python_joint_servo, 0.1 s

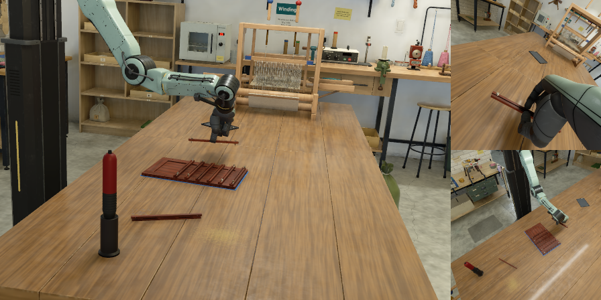R joints 5 31 62 33 -108 -97, 595 50 52, -12 -6 -99, -18 98 -3, 0, tips 22 43 128, 25 70 130, 8 54 76, -14 52 67. Torso joints 672. Base. Camera 1140 -1741 566, -26 93 -28, 96 29 7
arm.servo_j([0.093, 0.547, 1.081, 0.582, -1.876, -1.686])
arm.gripper.move(0.000)
arm.move_thumb(0.022, 0.043, 0.128)
arm.move_index(0.025, 0.070, 0.130)
arm.move_middle(0.008, 0.054, 0.076)
arm.move_ring(-0.014, 0.052, 0.067)
torso.move(0.672)
base.move(0.000, 0.000, 0.000)

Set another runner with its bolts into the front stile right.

arm.servo_j([0.127, 0.506, 1.171, 0.592, -1.875, -1.600])
arm.move_thumb(0.023, 0.049, 0.125)
arm.move_index(0.026, 0.064, 0.128)
arm.move_ring(-0.014, 0.051, 0.067)
